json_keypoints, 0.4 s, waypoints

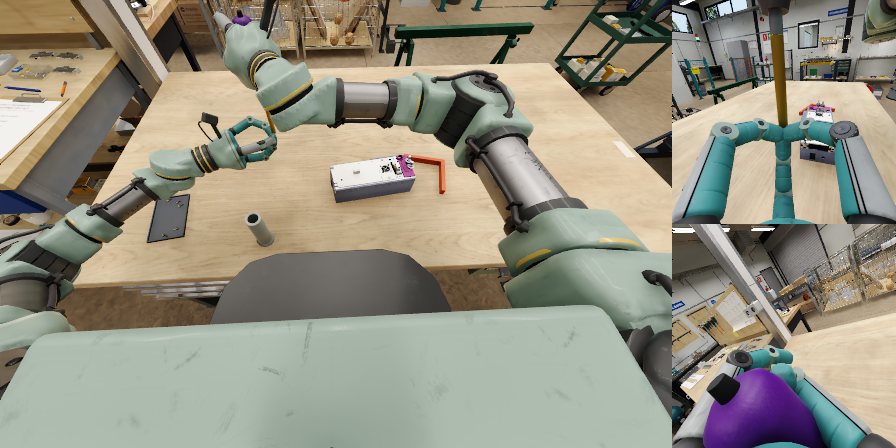R 612 167 370, 86 50 1, 24 -40 -88, 11, tips 0 2 136, -14 -8 58, 19 -12 86. L 551 122 191, 41 -91 2, -82 -36 45, 0, tips 0 7 132, 6 -5 132, -8 -5 133. Base. Camera 92 -1 560, 49 -3 -87, -5 -100 0
{"right": {"points": [508.6, 106.3, 368.9, 608.4, 173.1, 383.9, 616.0, 160.5, 356.2], "thumb": [0.0, 2.4, 136.2], "index": [-14.0, -8.4, 57.6], "middle": [18.7, -12.2, 85.7]}, "left": {"points": [501.3, 231.8, 189.2, 542.4, 118.8, 195.9, 558.8, 126.1, 186.9], "thumb": [0.0, 7.4, 132.3], "index": [5.8, -4.8, 132.4], "middle": [-7.6, -5.3, 132.8]}, "base": [0.0, 0.0, 0.000]}

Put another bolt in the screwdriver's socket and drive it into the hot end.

{"right": {"points": [507.7, 106.9, 383.7, 608.9, 171.4, 394.1, 613.8, 163.4, 376.5], "thumb": [0.0, 4.3, 135.3], "index": [14.6, 12.6, 20.6], "middle": [-22.6, 2.0, 21.1]}, "left": {"points": [501.3, 231.8, 190.2, 542.4, 118.8, 196.8, 558.8, 126.0, 187.9], "thumb": [0.0, 5.7, 130.8], "index": [5.8, -2.7, 131.5], "middle": [-6.0, -4.2, 131.9]}, "base": [0.1, -0.1, 0.000]}
